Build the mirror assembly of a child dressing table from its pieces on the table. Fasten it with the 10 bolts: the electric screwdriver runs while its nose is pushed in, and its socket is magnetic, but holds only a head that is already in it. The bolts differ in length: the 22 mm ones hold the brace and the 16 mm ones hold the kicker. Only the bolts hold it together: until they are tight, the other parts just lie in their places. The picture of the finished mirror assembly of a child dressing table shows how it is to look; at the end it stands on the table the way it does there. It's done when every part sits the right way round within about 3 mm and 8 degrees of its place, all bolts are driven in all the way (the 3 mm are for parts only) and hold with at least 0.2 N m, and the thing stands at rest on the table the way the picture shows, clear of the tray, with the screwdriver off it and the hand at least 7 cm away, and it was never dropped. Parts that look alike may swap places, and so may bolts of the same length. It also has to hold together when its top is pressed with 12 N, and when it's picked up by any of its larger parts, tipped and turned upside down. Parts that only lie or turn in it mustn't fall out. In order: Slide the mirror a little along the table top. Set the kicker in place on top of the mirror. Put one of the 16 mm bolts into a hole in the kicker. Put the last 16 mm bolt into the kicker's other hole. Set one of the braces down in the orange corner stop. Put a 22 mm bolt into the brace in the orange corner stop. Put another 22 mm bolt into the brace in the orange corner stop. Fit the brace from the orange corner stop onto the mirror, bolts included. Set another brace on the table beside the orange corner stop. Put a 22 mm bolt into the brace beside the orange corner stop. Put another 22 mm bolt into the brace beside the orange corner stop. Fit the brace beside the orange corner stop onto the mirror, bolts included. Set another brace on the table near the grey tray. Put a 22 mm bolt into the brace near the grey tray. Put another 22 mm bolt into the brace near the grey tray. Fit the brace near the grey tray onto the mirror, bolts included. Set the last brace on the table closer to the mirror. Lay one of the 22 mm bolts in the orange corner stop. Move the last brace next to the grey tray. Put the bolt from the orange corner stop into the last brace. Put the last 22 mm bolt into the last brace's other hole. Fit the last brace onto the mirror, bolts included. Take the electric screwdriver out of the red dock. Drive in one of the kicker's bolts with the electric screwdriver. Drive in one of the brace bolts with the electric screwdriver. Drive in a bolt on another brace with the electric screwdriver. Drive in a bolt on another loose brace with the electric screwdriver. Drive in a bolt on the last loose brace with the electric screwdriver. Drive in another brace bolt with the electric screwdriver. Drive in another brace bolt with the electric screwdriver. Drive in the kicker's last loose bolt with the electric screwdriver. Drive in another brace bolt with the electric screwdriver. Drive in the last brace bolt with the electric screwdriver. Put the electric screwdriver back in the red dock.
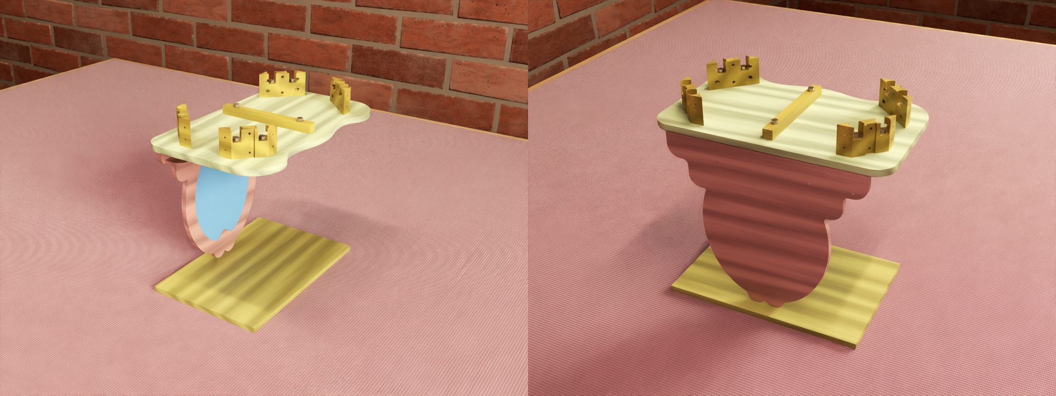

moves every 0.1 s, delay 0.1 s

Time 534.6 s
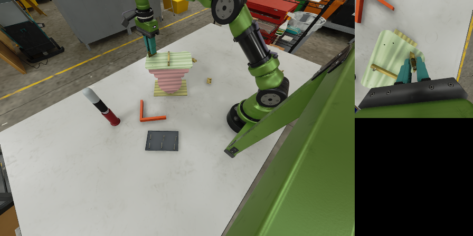C559 R467587398500600500427500568018e533531357

hold
hold
hold
hold
hold
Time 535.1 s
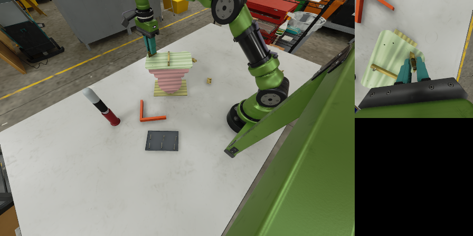C559 R467587398500600500427500568018e533531357

hold
hold
hold
hold
hold
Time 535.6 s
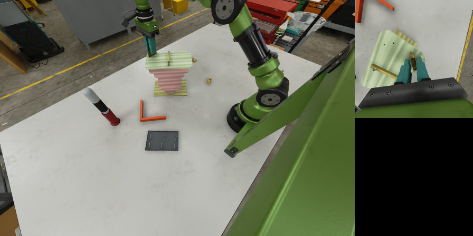C559 R467587398500600500427500568018e533531357

hold
hold
hold
hold
hold
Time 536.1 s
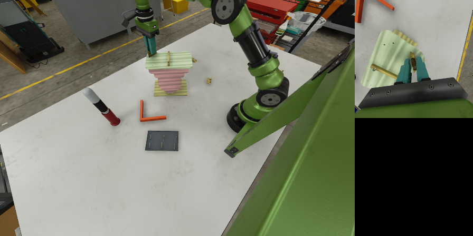C559 R467587398500600500427500568018e533531357

hold
hold
hold
hold
hold
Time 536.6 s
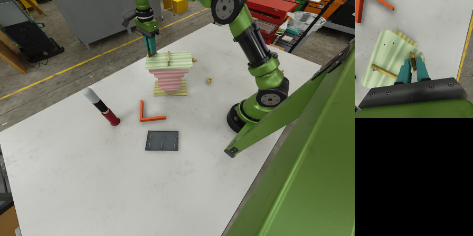C559 R467587398500600500427500568018e533531357

hold
hold
hold
hold
hold
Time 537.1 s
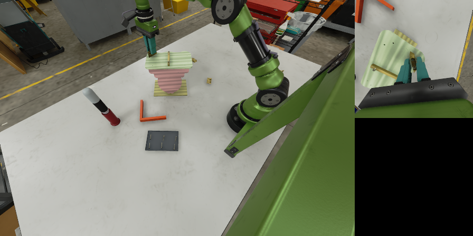C559 R467587398500600500427500568018e533531357

hold
hold
hold
hold
hold
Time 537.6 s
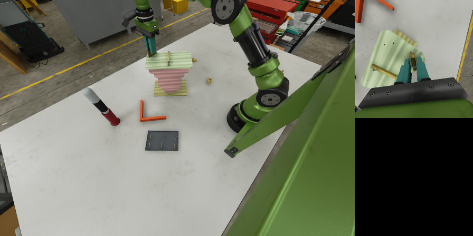C559 R467587398500600500427500568018e533531357

hold
hold
hold
hold
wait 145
R500496500
